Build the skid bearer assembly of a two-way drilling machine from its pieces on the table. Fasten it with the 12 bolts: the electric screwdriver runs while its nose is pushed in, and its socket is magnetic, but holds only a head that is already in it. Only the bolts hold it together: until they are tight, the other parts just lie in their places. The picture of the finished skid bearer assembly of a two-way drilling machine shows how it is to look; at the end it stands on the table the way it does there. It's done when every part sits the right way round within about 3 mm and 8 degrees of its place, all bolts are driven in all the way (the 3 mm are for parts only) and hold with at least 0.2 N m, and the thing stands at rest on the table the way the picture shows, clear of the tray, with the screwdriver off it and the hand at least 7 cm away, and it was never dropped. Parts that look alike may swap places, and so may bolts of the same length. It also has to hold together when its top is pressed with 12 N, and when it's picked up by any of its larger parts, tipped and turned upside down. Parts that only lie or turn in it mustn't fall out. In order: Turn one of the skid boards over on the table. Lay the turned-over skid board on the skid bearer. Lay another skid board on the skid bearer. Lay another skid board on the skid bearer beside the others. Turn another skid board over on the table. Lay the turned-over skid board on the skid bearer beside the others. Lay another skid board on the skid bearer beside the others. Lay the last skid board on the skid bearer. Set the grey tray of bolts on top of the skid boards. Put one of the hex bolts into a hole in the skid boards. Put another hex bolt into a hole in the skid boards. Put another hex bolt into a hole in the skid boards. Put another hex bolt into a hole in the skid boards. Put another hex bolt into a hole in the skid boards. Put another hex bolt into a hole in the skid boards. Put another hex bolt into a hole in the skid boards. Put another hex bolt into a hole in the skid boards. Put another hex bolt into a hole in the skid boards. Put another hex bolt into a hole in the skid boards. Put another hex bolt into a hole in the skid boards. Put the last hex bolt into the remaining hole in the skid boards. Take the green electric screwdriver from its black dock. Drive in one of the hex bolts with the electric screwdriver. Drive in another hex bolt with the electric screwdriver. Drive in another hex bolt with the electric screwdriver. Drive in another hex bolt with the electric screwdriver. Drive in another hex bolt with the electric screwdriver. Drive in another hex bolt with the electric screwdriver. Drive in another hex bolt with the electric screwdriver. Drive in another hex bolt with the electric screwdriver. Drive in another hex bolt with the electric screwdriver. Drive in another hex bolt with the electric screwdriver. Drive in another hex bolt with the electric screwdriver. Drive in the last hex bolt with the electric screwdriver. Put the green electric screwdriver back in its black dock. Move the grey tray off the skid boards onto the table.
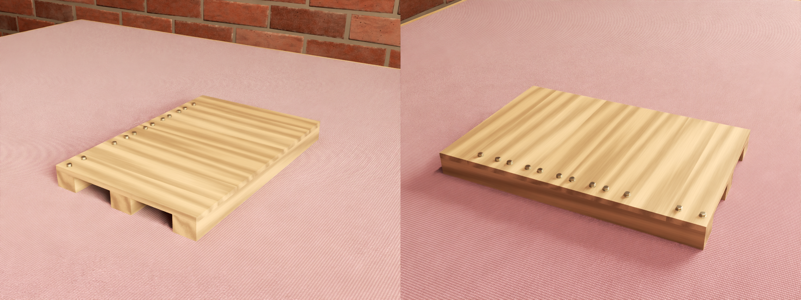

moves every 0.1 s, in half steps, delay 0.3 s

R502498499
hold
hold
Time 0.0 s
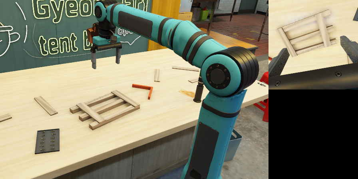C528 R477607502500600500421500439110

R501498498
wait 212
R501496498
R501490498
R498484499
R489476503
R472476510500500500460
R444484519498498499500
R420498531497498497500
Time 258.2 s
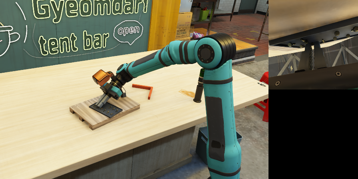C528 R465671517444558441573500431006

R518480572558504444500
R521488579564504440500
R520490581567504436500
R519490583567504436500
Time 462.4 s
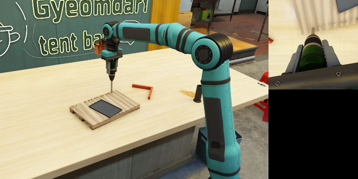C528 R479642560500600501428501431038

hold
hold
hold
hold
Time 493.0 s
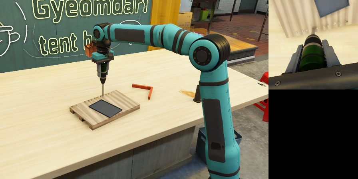C528 R468642549499600501428500431038

hold
hold
hold
hold
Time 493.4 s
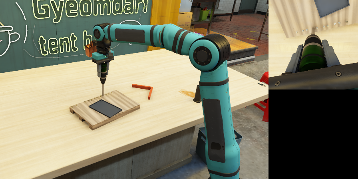C528 R468642549499600501428500431038

hold
hold
hold
hold
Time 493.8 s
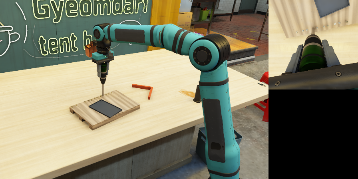C528 R468642549499600501428500431038

hold
hold
hold
hold
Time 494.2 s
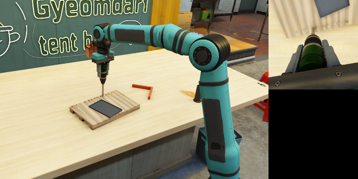C528 R468642549499600501428500431038

hold
hold
hold
hold
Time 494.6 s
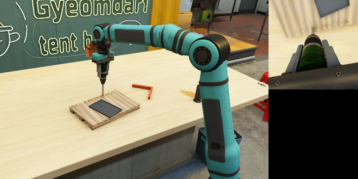C528 R468642549499600501428500431038

hold
hold
hold
hold
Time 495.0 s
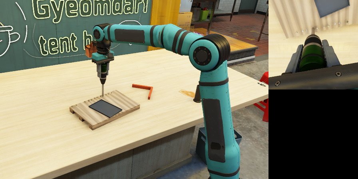C528 R468642549499600501428500431038

hold
R502502499
R502498499
R502494499
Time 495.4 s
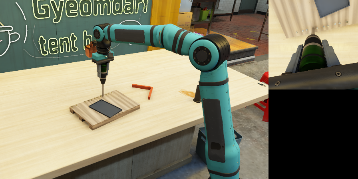C528 R468642549499600501428500431038

R502488499
R502484499
R501478498
R495472496
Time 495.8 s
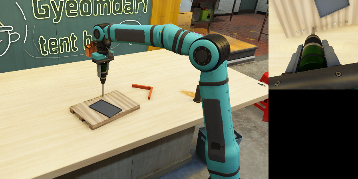C528 R468642549499600501428500431038

R487474494
R481484492
R479492492
R485492494
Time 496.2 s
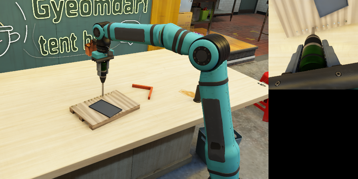C528 R467639549499600501428500431038

hold
R499494498
hold
hold
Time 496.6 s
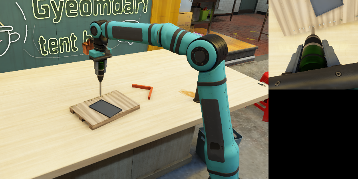C528 R464638548500600501428500431038

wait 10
R503496497
R506496495
R508496494
R508496494
R508498494
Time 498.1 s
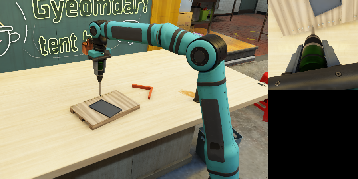C528 R464638547500600500428500431038

R506500495
R506502495
R505504497
R502504499
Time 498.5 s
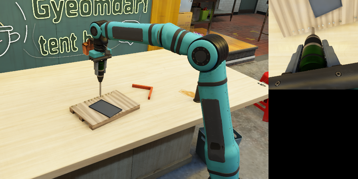C528 R465639546499600501428500431038

R502506501
R502508501
R502512499
R502514499
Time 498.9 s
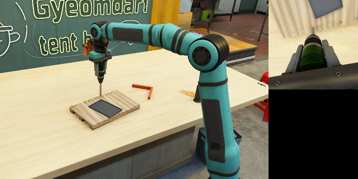C528 R465640546500600501428500431038

R501512498
R500512500
hold
R501512498
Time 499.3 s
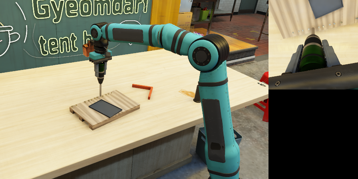C528 R465641546499600501428500431038

R502514501
R504514499
hold
hold
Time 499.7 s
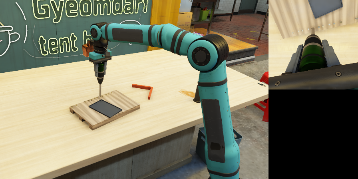C528 R465641547499600502428501431038

R502514501
hold
R501516496
hold
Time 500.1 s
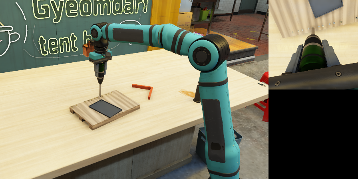C528 R465641547499600502428501431038

R501516502
R504518501
hold
R501520496
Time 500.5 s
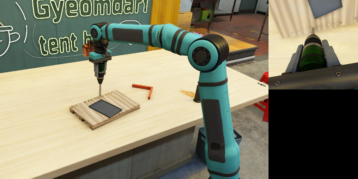C528 R464641547497600502428499431038

hold
hold
hold
hold
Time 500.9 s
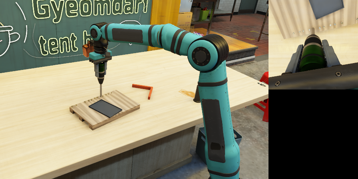C528 R465641546499600500428499431038

hold
hold
R501518502
hold
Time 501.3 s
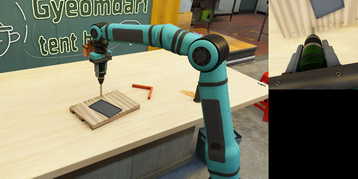C528 R465641546500600500428500431038

hold
hold
hold
hold
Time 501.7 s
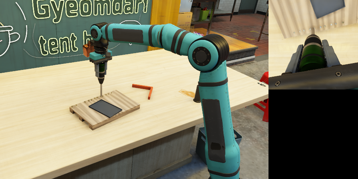C528 R465641546501600500428501431038

hold
hold
hold
hold
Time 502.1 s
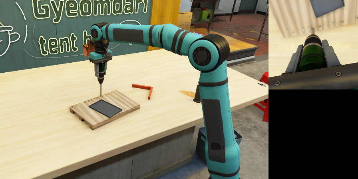C528 R465641546501600501428501431038

hold
hold
hold
hold
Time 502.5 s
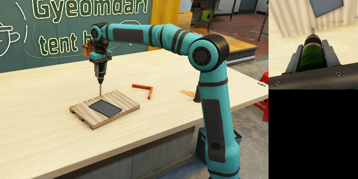C528 R465641547500600501428501431038

hold
hold
hold
hold
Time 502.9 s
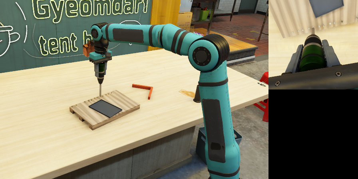C528 R465641547500600502428501431038

hold
hold
R501514496
R499510498
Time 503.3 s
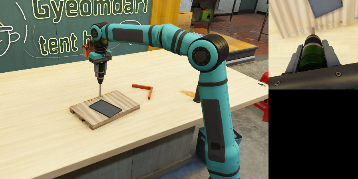C528 R465641547499600502428501431038

R500502500
R504494501
R504486499
R502482499
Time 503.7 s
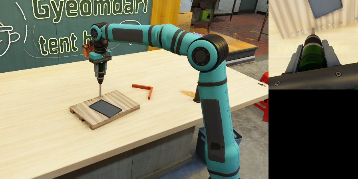C528 R465641547498600501428499431038

R500480500
R500474500
R498476501
R494484505
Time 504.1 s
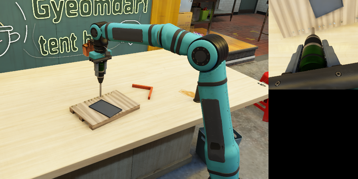C528 R465639547500600500428500431038

hold
hold
hold
hold
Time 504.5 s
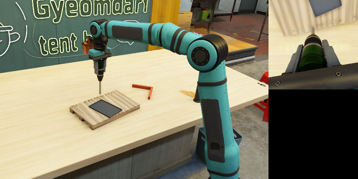C528 R464637547500600500428500431038

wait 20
R505496497
R506500495
R508502494
R508504494
R510504495
R507504496
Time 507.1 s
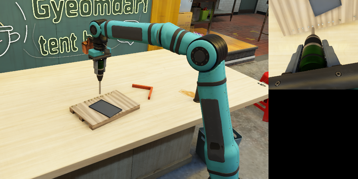C528 R464637547499600500428500431038

R505504497
R502504501
R502506501
R502508501
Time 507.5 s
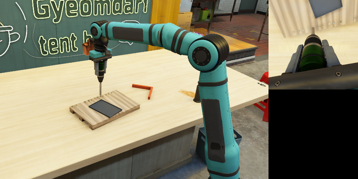C528 R465639546499600501428500431038

R504508499
R504508499
R502508499
R502508501
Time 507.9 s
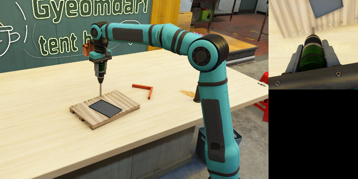C528 R465641546499600501428500431038

hold
R502506501
hold
R500506500
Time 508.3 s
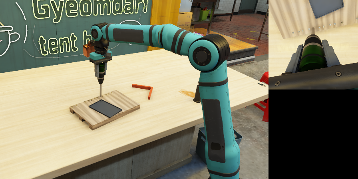C528 R465641546499600501428500431038

R500506500
hold
R501508498
hold
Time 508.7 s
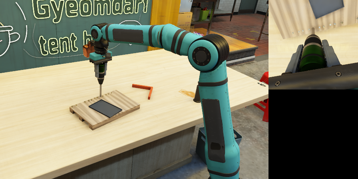C528 R465642547499600501428500431038

hold
hold
hold
hold
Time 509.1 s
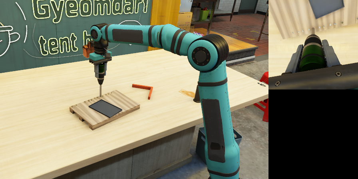C528 R465642546500600501428500431038

R502506499
hold
R502506499
hold
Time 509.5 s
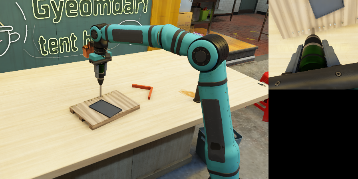C528 R465642546500600501428500431038

hold
hold
hold
hold
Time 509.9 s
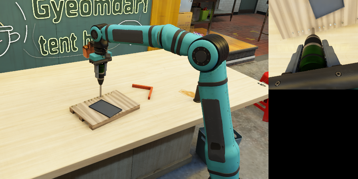C528 R465642546499600501428500431038

hold
hold
hold
hold
